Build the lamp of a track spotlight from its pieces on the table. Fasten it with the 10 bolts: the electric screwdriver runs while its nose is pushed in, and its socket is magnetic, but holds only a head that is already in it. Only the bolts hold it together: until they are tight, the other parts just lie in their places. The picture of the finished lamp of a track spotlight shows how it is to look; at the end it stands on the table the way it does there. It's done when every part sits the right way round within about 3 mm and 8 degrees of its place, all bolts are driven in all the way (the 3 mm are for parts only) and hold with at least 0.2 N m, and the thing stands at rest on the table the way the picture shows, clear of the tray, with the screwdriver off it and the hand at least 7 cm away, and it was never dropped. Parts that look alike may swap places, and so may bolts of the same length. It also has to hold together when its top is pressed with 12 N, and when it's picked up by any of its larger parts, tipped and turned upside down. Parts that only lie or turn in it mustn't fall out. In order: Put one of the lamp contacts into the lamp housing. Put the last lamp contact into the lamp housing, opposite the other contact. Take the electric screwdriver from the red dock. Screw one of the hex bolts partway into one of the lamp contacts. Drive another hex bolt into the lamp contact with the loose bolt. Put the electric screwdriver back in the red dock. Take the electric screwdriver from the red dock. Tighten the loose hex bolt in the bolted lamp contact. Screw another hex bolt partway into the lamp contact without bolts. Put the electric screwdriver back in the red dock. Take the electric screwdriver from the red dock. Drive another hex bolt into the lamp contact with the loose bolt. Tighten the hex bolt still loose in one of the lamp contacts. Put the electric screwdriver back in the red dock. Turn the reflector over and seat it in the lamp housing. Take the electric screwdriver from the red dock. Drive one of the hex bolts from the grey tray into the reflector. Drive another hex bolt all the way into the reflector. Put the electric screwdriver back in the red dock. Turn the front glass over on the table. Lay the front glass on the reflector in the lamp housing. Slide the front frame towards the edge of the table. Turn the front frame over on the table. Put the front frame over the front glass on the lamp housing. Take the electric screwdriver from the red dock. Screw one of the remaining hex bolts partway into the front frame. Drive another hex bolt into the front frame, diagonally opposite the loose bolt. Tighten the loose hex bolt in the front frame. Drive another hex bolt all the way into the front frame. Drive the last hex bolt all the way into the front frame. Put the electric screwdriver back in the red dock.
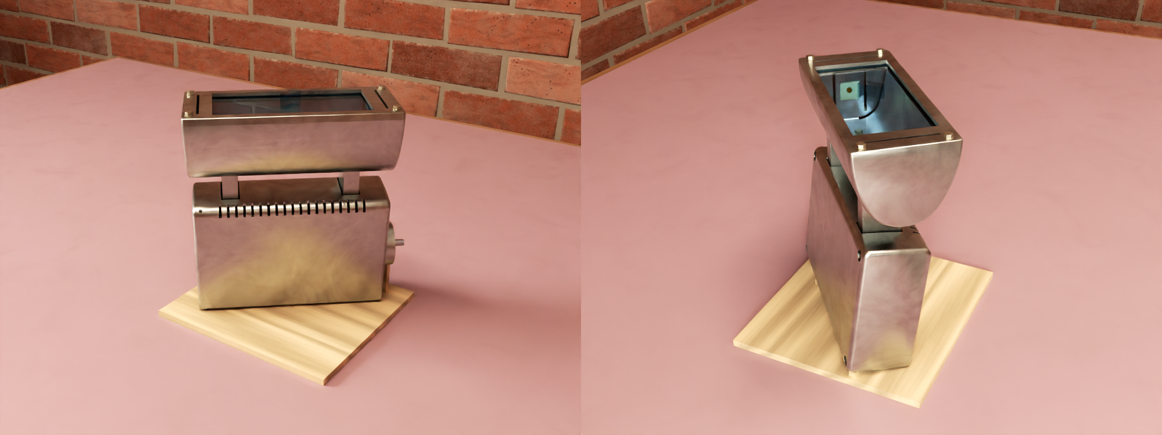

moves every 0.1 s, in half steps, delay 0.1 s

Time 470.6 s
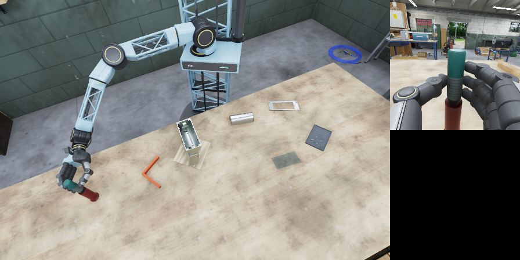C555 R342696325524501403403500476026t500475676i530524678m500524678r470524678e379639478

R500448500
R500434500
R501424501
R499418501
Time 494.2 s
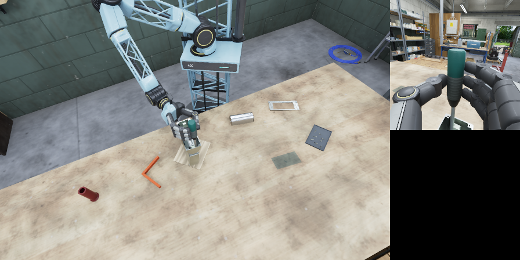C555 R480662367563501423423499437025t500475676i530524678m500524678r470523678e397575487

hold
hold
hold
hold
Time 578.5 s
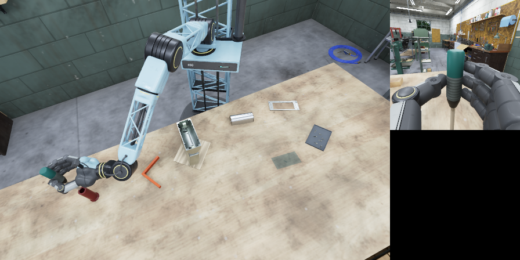C555 R345663323400501493493501600025t500474676i530523678m500523678r470523678e462597410

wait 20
Rr500486495
hold
Ri500486495
hold
hold
hold
hold
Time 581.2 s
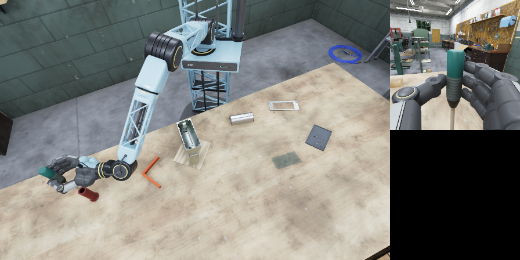C555 R345663322400500493493501600025t500474676i530523678m500523678r470523678e462597410

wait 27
R503498500
R510498499497500500500e498496504
R520500498493500496500
R534502498488500492500
R553504495482498492500
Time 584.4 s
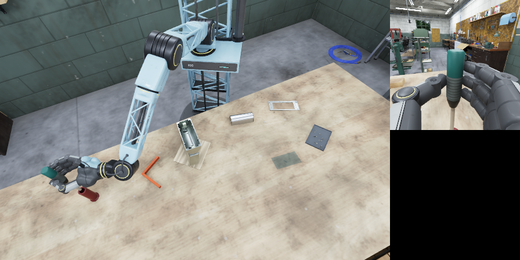C555 R349663322400503493493506600025t500474676i530523678m500523678r470523678e463595411

R570506493476498489500
R582506492472498485500
R592508491468498483500e532462511
R601510488467500482500
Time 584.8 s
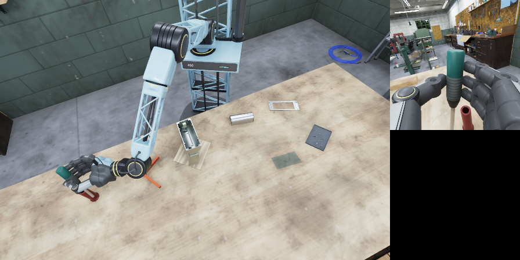C555 R367665320401511489493527596025t500474676i530523678m500523678r470523678e470587412

R604512488465500480500
R605510490465500480500e532466511
R604510491465502480500
R601512494467504479500
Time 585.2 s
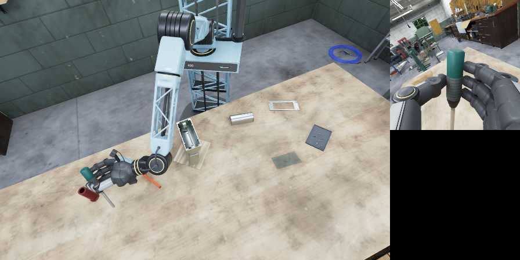C555 R389668318404522485498552585025t500474676i530523678m500523678r470523678e478580415

R605510495467504479500
R603508497467504479500e526470514
R603510497468504478500
R600514499470506476500
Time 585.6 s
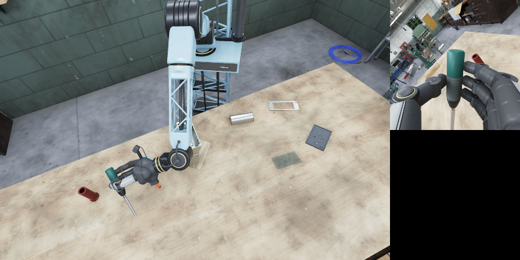C555 R412671317407532480510571570025t500474675i530523678m500523678r470523678e485574418

R603512499471506478500
R608512501471506478500
R603510502471506478500e522480515
R605510504471508475500
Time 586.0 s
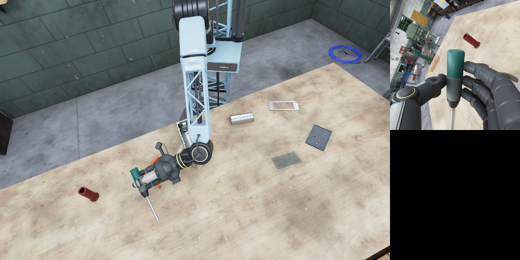C555 R435674317413542476525582552025t500474675i530523678m500523678r470523678e492569421

R600510505474510475500
R602510504474510475500
R605512504474510475500
R602512506475510476500
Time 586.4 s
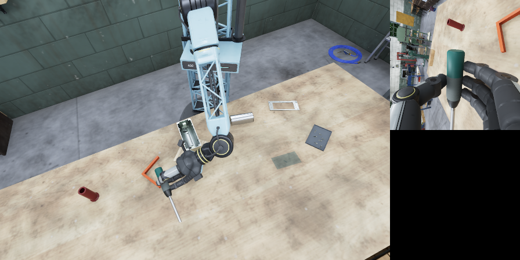C555 R458677318420553472544584532025t500474675i530523678m500523678r470523678e498566423

R603512508477510475500e519488509
R603510511477512475500
R601510512478512474500
R604510512478512474500
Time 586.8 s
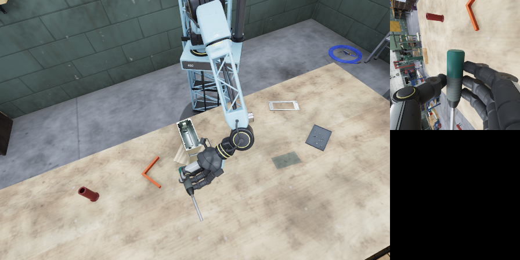C555 R480680320428561468561578513025t500474675i530523678m500523678r470523678e503563425

R603508514478514474500
R601508515481514474500e520492506
R601510515483514472500
R600512513483516472500
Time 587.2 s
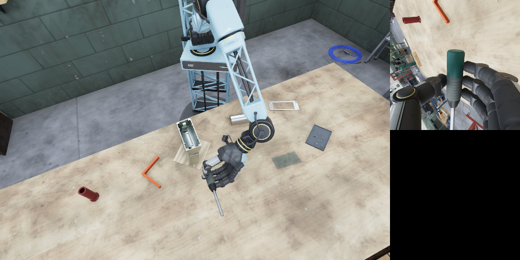C555 R503683323437570466575565495025t500474675i530523678m500523678r470523678e508561427

R601512515484516474500
R603510516484516474500
R603510519485516473500
R601510521485518473500e520502504
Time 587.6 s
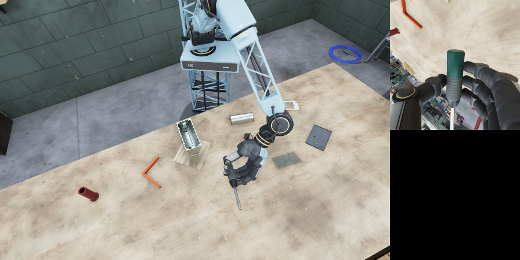C555 R525686326447577464585548478025t500474675i530523678m500523678r470523678e515561428

R600512522488518473500
R597512522488518473500
R598512523490518474500
R600512525491518473500
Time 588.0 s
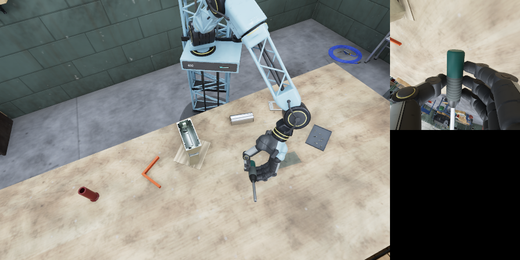C555 R547689331458583464588528462025t500474676i530523678m500523678r470523678e520562429

R600512525491520473500
R598510526492520474500
R601512526494520473500e523510498
R598512526495520472500
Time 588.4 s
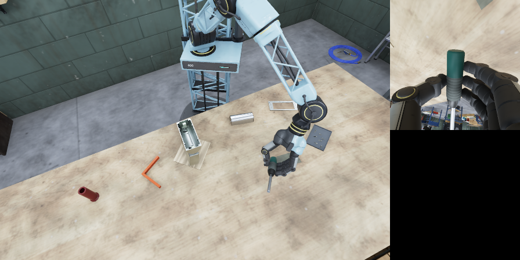C555 R570692336469588464584508447025t500474676i530523678m500523678r470523678e527564429

R598512529497522473500
R599510530497522473500
R598510529498522474500
R594510530498522474500
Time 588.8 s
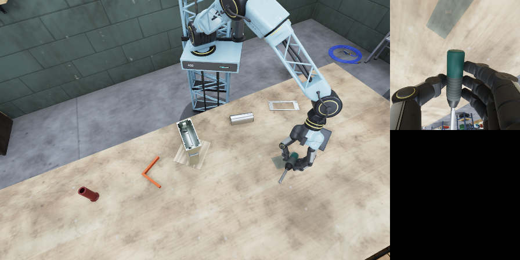C555 R591695342481592467574491433025t500474676i530523678m500523678r470523678e533566430

R595512532501522475500e526516498
R596510533501522475500
R596512533502522476500
R598510537504524475500
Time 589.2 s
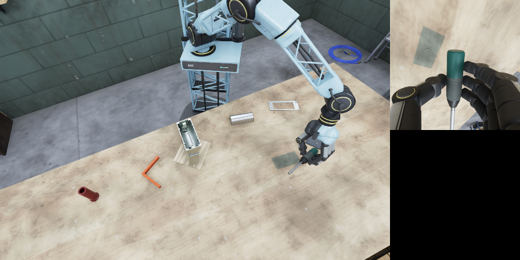C555 R613698349493595470558479421025t500474676i530523678m500523678r470523678e540570430

R595512537505524476500
R594510536505524476500
R593514539508524476500e530526497
R593512539508524476500
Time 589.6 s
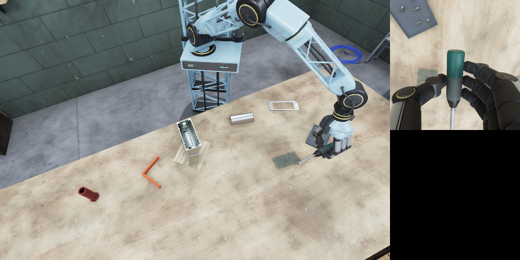C555 R634701358504597475538475411025t500474676i530523678m500523678r470523678e548575430

R593512539509524478500
R595510540511526479500
R595512540512526478500
R593512541512524478500e534534498
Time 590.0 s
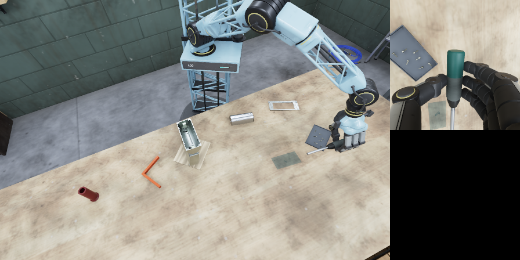C555 R655705366516597481516478404025t500474676i530523678m500523678r470523678e557582431

R593512544513526479500
R590512544515526481500
R588514544516524482500
R579516538515522484500
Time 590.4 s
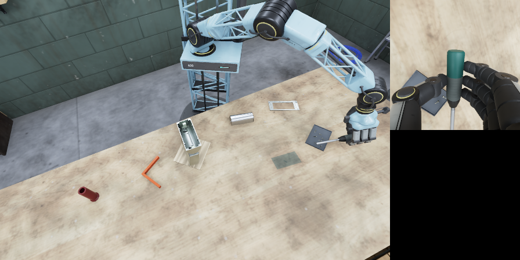C555 R675708376526596488495489401025t500474676i530523678m500523678r470523678e565590431

R567522533513520485500
R553524530510516488500
R536524524507512490500
R523524516504508493500
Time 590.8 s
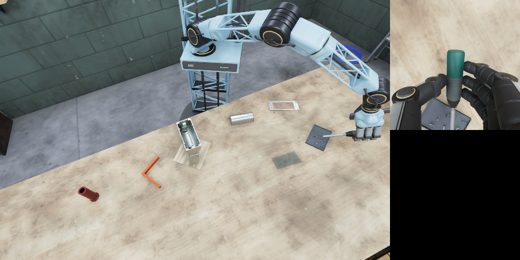C555 R688713383533594492481498402025t500474676i530523678m500523678r470523678e571597432

R508524512504506496500
R498520507
R494514503
R496508501
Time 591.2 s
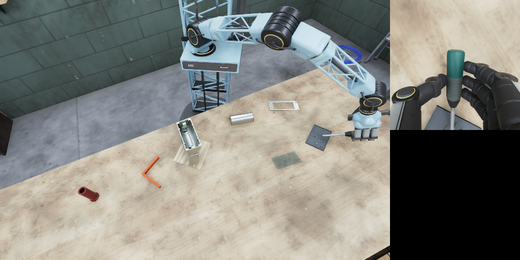C555 R689718384534594493479500402025t500474676i530523678m500523678r470523678e572600432

hold
R497498500
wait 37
R496498501
R490500501
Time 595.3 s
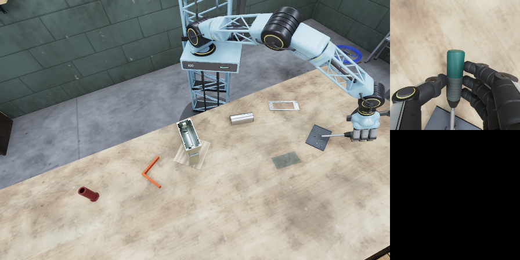C555 R689719384534594493479500402025t500474676i530523678m500523678r470523678e572600432

R484502501e488494492
R480504502499502499500
R481506504r500485495
R484506504500500500500
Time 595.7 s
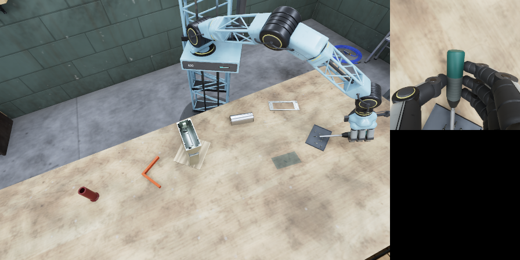C555 R685720385535593492478500402025t500474676i530523678m500523678r470523678e570597431

R486506502500500503500
R484506504503500506500
R483506502503502506500
R479506495501506504500
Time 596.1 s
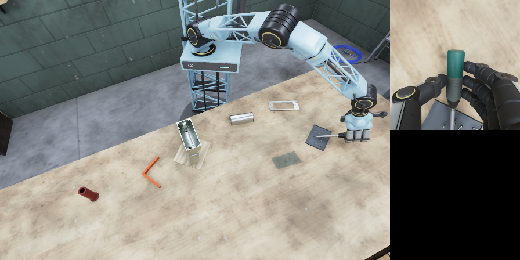C555 R682722385532594493478500402025t500474676i530523678m500523678r470523678e569597431

R478502494500510503500
R481500491500512503500
R489498502500500500500
R498498524500482500500
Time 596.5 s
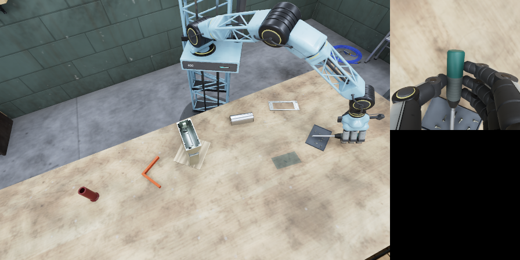C555 R678723384529595491471500404025t500474676i530523678m500523678r470523678e569595431

R503498544500466500500
R504498554499460499500
R498498554500458500500
R492496554501456499500e470510473
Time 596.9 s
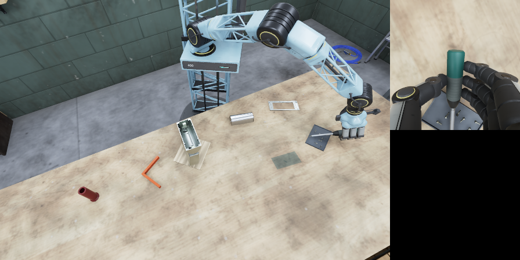C555 R679723393531595498496499400025t500474676i530523678m500523678r470523678e566595429

R487498550501456499500
R479500547501458499500
R476498539501462499500
R471498522503468500500
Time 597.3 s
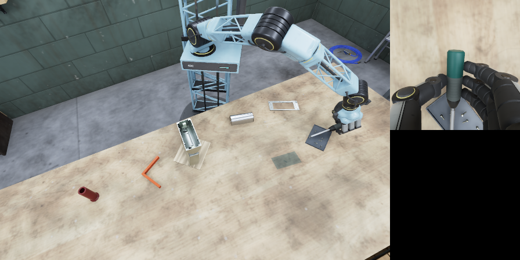C555 R675723404530595508528499404025t500474676i530523678m500523678r470522678e559596424

R472498505501478501500
R476500492500488500500
R483498488
R489498488
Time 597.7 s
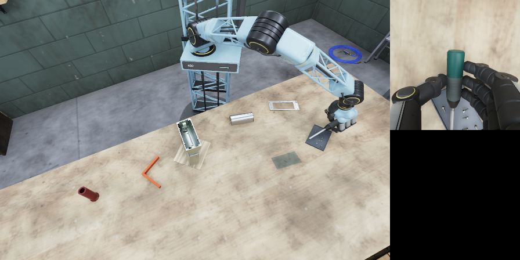C555 R670723405528595512541499409025t500474676i530523678m500523678r470523678e555597421

R495498494
hold
hold
hold
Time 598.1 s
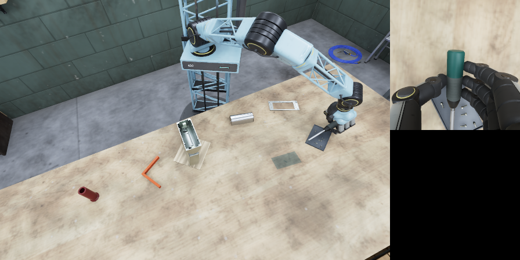C555 R669723404528595512541500409025t500474676i530523678m500523678r470523678e554597421

hold
R500498500501500499500
Rt500524491
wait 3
Rm500486496r500486495
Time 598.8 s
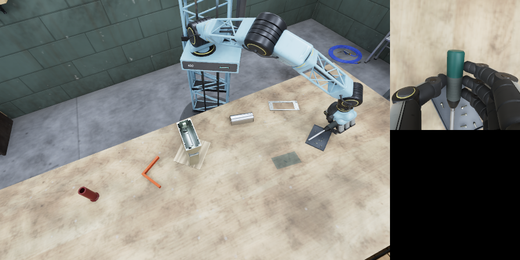C555 R669723404529595513541500409025t500474676i530522678m500522678r470522678e554597421

hold
hold
Rt500524490
hold
Rm500486495
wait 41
R496496504501496499500
R488494514502486496500
R482492519503480494500
R481492518503480494500
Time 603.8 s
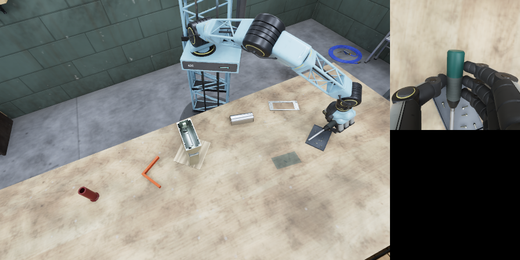C555 R667722406529594516549500413025t500474676i530523678m500522678r470522678e551597419

R485492514503484497500
R488496508501490499500e482510487
R491498508501492499500
R487502507501490499500
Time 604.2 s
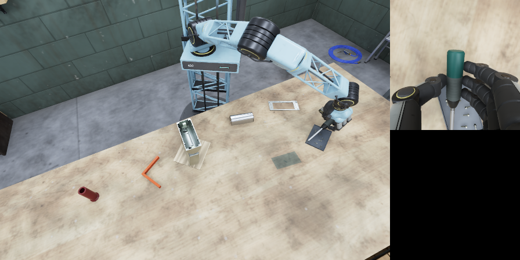C555 R665722409529594520557500418025t500474676i530523678m500522678r470522678e547599416

R488500508501490499500
R490500504
hold
R494502497
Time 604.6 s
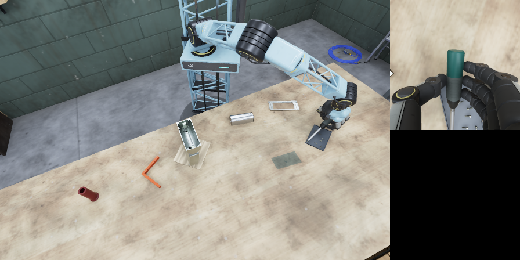C555 R663722410529593521561500420025t500474676i530522678m500522678r470522678e546599415

hold
hold
R496500498
hold
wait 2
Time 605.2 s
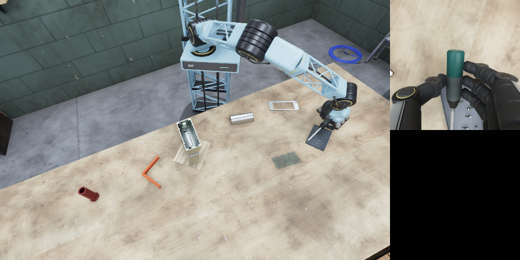C555 R663722410529593521561500421025t500474676i530522678m500522678r470522678e546599415

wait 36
Rr500487496
hold
hold
hold
R497498497
hold
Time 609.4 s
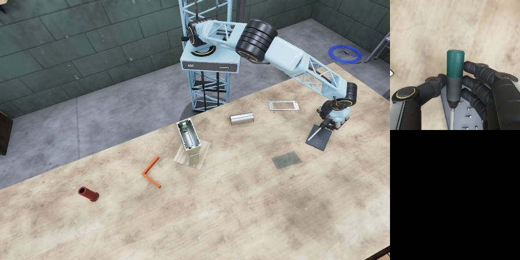C555 R663722410528593521561500421025t500474676i530522678m500522678r470522678e546599415

R500494500500500500500
R506492503
R514486506
R521482508500502500500
